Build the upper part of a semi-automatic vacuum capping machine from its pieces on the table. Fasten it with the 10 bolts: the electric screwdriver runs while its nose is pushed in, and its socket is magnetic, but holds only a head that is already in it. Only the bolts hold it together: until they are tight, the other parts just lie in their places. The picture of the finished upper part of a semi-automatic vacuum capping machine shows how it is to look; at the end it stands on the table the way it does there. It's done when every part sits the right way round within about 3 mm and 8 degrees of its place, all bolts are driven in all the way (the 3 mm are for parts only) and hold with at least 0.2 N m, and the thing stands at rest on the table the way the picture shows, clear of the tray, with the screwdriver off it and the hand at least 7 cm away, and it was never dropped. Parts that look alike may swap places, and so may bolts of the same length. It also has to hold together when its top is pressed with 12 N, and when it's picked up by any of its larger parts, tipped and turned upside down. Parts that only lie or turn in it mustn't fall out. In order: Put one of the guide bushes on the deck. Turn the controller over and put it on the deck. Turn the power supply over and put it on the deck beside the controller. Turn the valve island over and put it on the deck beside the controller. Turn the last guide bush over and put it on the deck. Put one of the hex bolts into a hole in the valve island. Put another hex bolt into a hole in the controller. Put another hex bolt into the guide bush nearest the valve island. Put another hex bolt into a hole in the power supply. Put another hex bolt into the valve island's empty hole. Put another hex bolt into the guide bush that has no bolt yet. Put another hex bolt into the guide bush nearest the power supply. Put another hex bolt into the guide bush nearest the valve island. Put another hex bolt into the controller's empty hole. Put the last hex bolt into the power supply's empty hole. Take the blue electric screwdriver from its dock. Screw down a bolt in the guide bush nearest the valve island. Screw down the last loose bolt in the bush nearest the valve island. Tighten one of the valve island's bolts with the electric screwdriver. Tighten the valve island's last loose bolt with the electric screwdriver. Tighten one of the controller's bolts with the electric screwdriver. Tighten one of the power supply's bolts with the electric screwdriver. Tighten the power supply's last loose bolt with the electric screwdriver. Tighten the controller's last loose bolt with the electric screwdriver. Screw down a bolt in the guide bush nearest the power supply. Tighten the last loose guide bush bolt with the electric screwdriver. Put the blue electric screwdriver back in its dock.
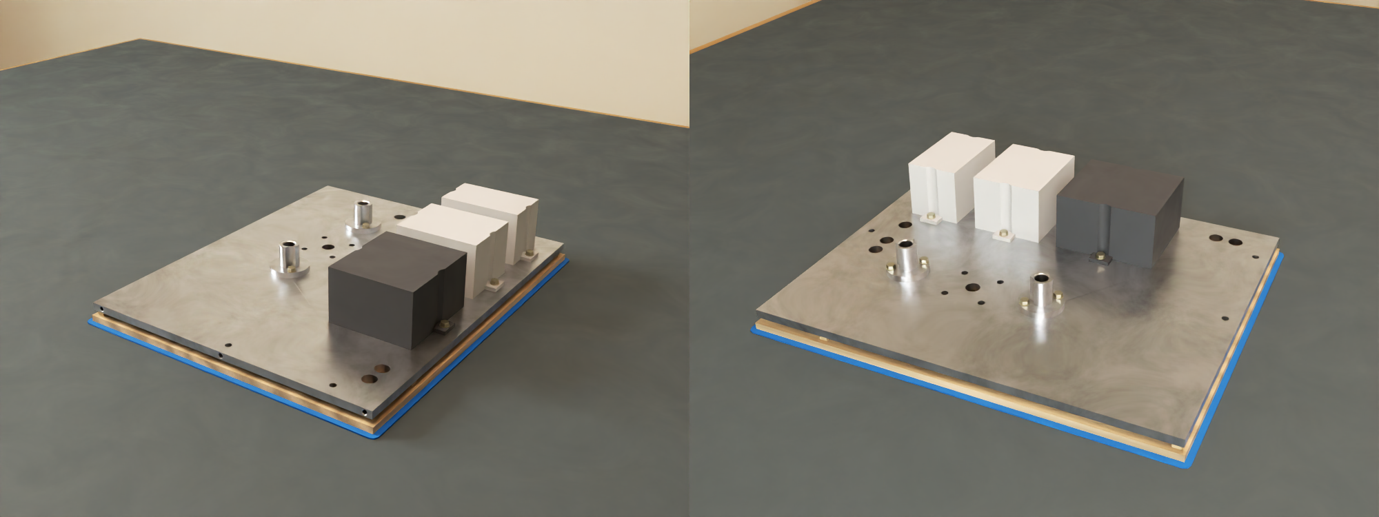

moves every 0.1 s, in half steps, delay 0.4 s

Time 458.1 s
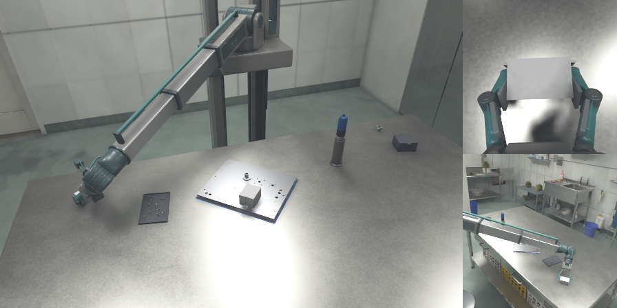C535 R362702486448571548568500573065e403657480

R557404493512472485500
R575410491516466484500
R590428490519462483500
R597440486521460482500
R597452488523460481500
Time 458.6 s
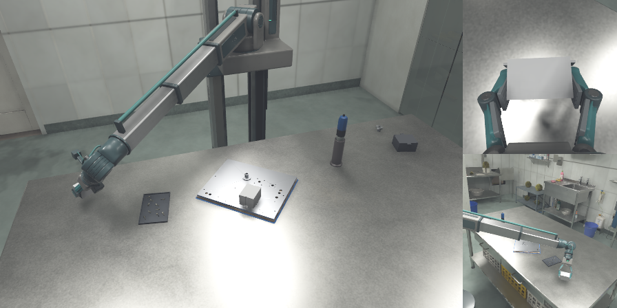C535 R366688485448572545561495579065e407643481

R594458489523460480500
R590462490523462480500
R588468491523462480500
R587474489523462481500
R587478489523462481500
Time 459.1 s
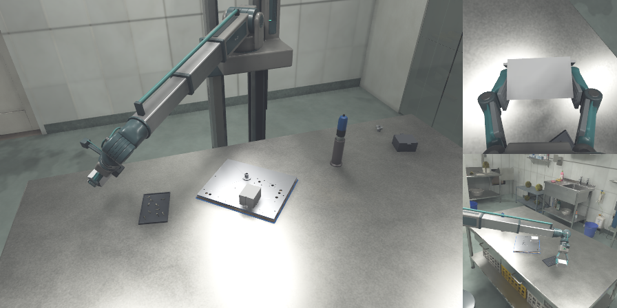C535 R385675482445573541535476590065e426631482

R585480490524462483500
R583482490524462483500
R580486492526462483500
R580486494526462483500
R578488494526462483500
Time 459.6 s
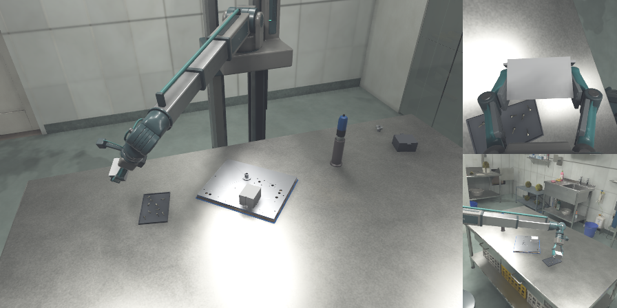C535 R403670480444574538505458590065e443626483

R578488494526462483500
R578488494526462483500
R580490492526462483500
R580492492526462483500
R578494492526462483500
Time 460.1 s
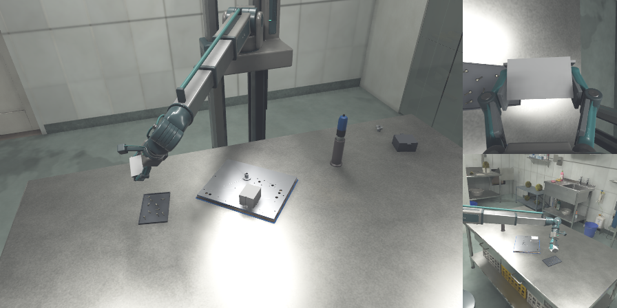C535 R420667478443574536475443579065e458623483

R578496492526462483500
R580496492526462483500
R581496489526462483500
R579496490526462485500
R577498490526462485500
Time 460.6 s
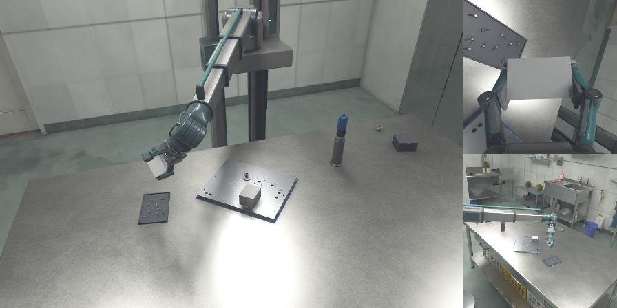C535 R436666477443575534449435556065e473621483

R574500494526462485500
R576500493526462485500
R576500493526462485500
R580502494526462485500
R580502494529462486500
